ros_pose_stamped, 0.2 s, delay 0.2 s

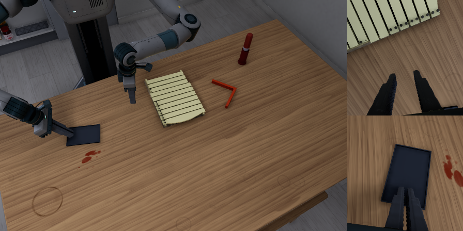R 576 -292 30, 13 49 -86, 96 -26 0, 6. L 576 19 116, 0 0 -100, 94 -34 0, 36. Base. Camera 1363 -197 1133, -50 27 -82, 46 89 2
right_pose: {position: {x: 0.5764, y: -0.2916, z: 0.0304}, orientation: {x: -0.767, y: -0.586, z: -0.208, w: 0.158}}
right_gripper: {position: 0.0060}
left_pose: {position: {x: 0.5762, y: 0.0192, z: 0.1160}, orientation: {x: -0.817, y: -0.576, z: -0.001, w: 0.002}}
left_gripper: {position: 0.0362}
base: {forward: 0.0000, left: 0.0000, turn_left: 0.000}

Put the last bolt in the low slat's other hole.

right_pose: {position: {x: 0.5763, y: -0.2903, z: 0.0228}, orientation: {x: -0.767, y: -0.586, z: -0.208, w: 0.158}}
right_gripper: {position: 0.0080}
